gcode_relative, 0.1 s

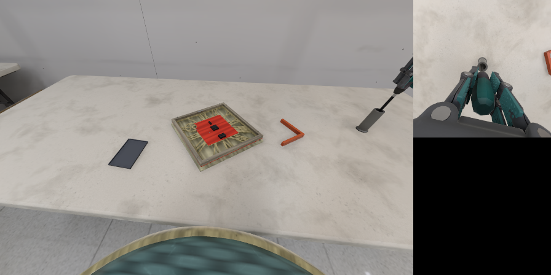R 778 -690 1007, -1 0 -100, 16 99 0, 27. Base. Head 6 44. Camera 132 7 1261, 71 8 -70, 11 -99 0

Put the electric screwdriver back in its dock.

G91 G1 X0.5 Y-1.1 Z-15.4 A0.0 B0.0 C0.0 S0.1
